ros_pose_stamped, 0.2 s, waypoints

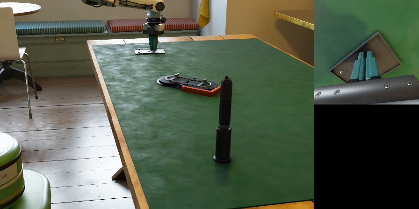R 776 444 16, 0 1 -100, 83 -55 -1, 6. Base. Camera 336 -1912 578, 18 92 -34, 98 -19 0
pose: {position: {x: 0.7764, y: 0.4438, z: 0.0159}, orientation: {x: -0.881, y: -0.474, z: 0.000, w: 0.003}}
gripper: {position: 0.0060}
base: {forward: 0.0000, left: 0.0000, turn_left: 0.000}

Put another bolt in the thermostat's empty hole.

pose: {position: {x: 0.7767, y: 0.4430, z: 0.0214}, orientation: {x: -0.881, y: -0.474, z: 0.000, w: 0.003}}
gripper: {position: 0.0037}
